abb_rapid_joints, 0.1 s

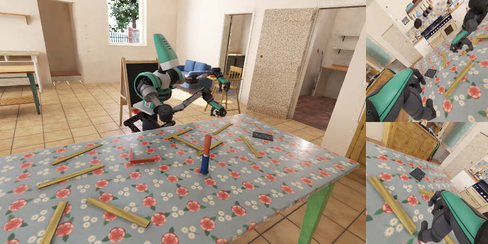R joints 72 29 -54 106 33 -87 52, 596 -53 889, 9 4 -100, 99 9 9, 25, tips 17 19 107, 16 75 108, 6 43 74, -10 40 66, -21 39 59. L joints 66 71 -32 114 87 -64 2, 550 241 1008, 21 -14 -97, -79 55 -26, 24, tips 17 -19 106, 17 -74 107, 6 -43 74, -10 -40 66, -21 -39 59. Torso joints 165. Base. Camera 920 -1470 1424, -36 85 -38, 91 41 6
T_ROB_R: MoveAbsJ [72.1,29.4,-54.4,105.6,33.3,-86.9,51.8], vmax, fine, tool0;
T_ROB_R: g_MoveTo 24.9;
T_ROB_R: Set_thumb [16.7,19.1,106.6];
T_ROB_R: Set_index [16.4,74.7,107.9];
T_ROB_R: Set_middle [6.4,43.4,74.5];
T_ROB_R: Set_ring [-9.7,40.2,66.2];
T_ROB_R: Set_little [-21.4,39.3,59.5];
T_ROB_L: MoveAbsJ [66.3,70.8,-31.6,113.7,86.8,-63.8,1.7], vmax, fine, tool0;
T_ROB_L: g_MoveTo 24.4;
T_ROB_L: Set_thumb [16.8,-19.3,106.2];
T_ROB_L: Set_index [16.7,-74.2,107.4];
T_ROB_L: Set_middle [6.2,-43.1,74.2];
T_ROB_L: Set_ring [-9.7,-39.7,66.4];
T_ROB_L: Set_little [-21.5,-39.0,59.1];
Set_torso [165.2];
Set_base [0.0,0.0,0.0];

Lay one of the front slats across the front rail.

T_ROB_R: MoveAbsJ [74.2,19.7,-59.5,96.4,27.4,-90.1,59.1], vmax, fine, tool0;
T_ROB_R: Set_thumb [16.1,18.8,106.6];
T_ROB_R: Set_index [16.6,75.6,107.2];
T_ROB_R: Set_middle [6.4,43.3,73.8];
T_ROB_R: Set_ring [-9.7,40.3,66.3];
T_ROB_R: Set_little [-21.5,39.3,59.3];
T_ROB_L: MoveAbsJ [66.3,70.8,-31.5,113.7,86.9,-63.8,1.7], vmax, fine, tool0;
T_ROB_L: g_MoveTo 24.1;
T_ROB_L: Set_thumb [16.7,-18.8,107.0];
T_ROB_L: Set_index [16.5,-73.7,107.5];
T_ROB_L: Set_middle [6.2,-43.1,74.3];
T_ROB_L: Set_ring [-9.7,-39.7,66.6];
T_ROB_L: Set_little [-21.2,-39.1,58.9];
